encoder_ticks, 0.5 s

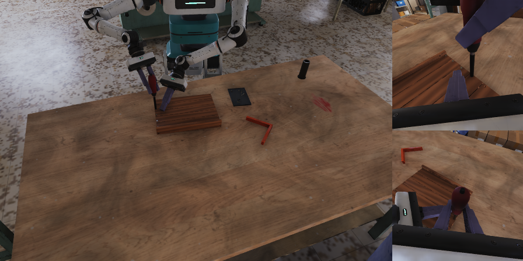R joints 44 69 -55 121 -123 49 -157, 519 -227 911, 60 35 -71, 50 -87 0, 29. L joints 71 -6 -115 79 7 -55 -80, 530 -194 805, 73 -43 -53, -50 -86 1, 0. Torso joints 355. Base. Camera 1592 -123 1693, -71 6 -70, 9 100 0
2551,2835,1428,3427,653,2602,262,29,2855,1976,742,2946,2124,1425,1135,0,355,0,0,2048

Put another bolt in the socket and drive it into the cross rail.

2543,2831,1423,3421,641,2593,264,1,2854,1975,741,2942,2128,1428,1133,0,355,0,0,2048
